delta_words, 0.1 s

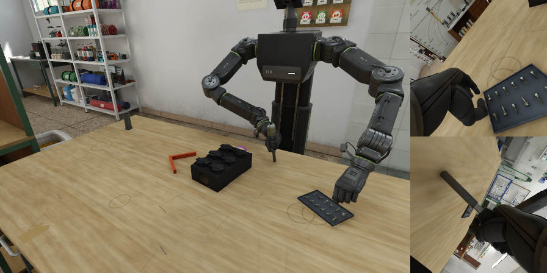R 245 482 880, -40 36 -85, 91 8 -40, 0, tips 31 55 86, 16 28 63, 5 26 63, -7 23 60, -18 22 60. L 394 513 594, 0 100 0, 82 0 57, 4, tips 15 -27 90, 15 -51 92, 6 -37 62, -8 -34 55, -18 -33 50. Base. Camera 577, -2 42 91, 100 5 0

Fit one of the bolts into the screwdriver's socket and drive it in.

R left 1 up 10 near 2 tipaway 0t497506496i501509481m500512482r499514480l499510479 L right 0 tipaway 0t500500500i500500500m500500500r500500500l500500500 B500500500
